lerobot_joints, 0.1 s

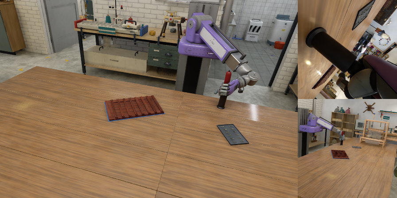R joints -46 67 67 -72 -96 24, 492 160 110, -9 -98 -17, 99 -6 -16, 0, tips 36 54 110, 20 36 83, 5 30 77, -9 26 72, -21 29 72. Torso joints 655. Base. Camera 1623 38 663, -83 -20 -52, -27 96 5
{"j1.pos": -45.5, "j2.pos": 66.5, "j3.pos": 67.1, "j4.pos": -72.4, "j5.pos": -96.2, "j6.pos": 24.3, "grip.pos": 0, "thumb_x.pos": 35.6, "thumb_y.pos": 54.0, "thumb_z.pos": 109.7, "index_x.pos": 19.6, "index_y.pos": 36.2, "index_z.pos": 83.5, "middle_x.pos": 5.2, "middle_y.pos": 29.8, "middle_z.pos": 77.4, "ring_x.pos": -8.9, "ring_y.pos": 26.4, "ring_z.pos": 72.4, "little_x.pos": -20.8, "little_y.pos": 28.9, "little_z.pos": 71.8, "t1.pos": 655.0, "forward.pos": 0.0, "left.pos": 0.0, "turn_left.pos": 0.0}

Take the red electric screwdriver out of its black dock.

{"j1.pos": -45.5, "j2.pos": 66.5, "j3.pos": 67.3, "j4.pos": -72.4, "j5.pos": -96.2, "j6.pos": 24.3, "grip.pos": 0, "thumb_x.pos": 32.6, "thumb_y.pos": 70.0, "thumb_z.pos": 97.7, "index_x.pos": 18.8, "index_y.pos": 32.9, "index_z.pos": 77.0, "middle_x.pos": 5.1, "middle_y.pos": 28.9, "middle_z.pos": 73.9, "ring_x.pos": -7.9, "ring_y.pos": 25.4, "ring_z.pos": 69.4, "little_x.pos": -18.8, "little_y.pos": 28.9, "little_z.pos": 64.8, "t1.pos": 655.0, "forward.pos": -0.1, "left.pos": 0.2, "turn_left.pos": 0.0}
